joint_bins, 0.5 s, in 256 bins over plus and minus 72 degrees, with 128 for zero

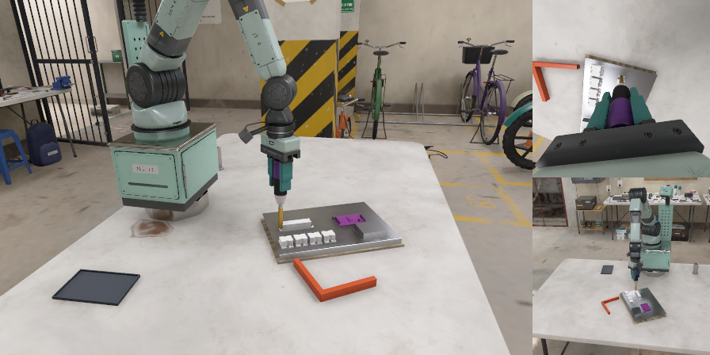R joints 22 32 11 129 -17 21 -47, 356 -110 915, -1 0 -100, -77 64 1, 33. Camera 550 -932 1271, -25 89 -37, 97 26 -2

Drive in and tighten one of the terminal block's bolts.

128 129 128 128 128 127 128 2
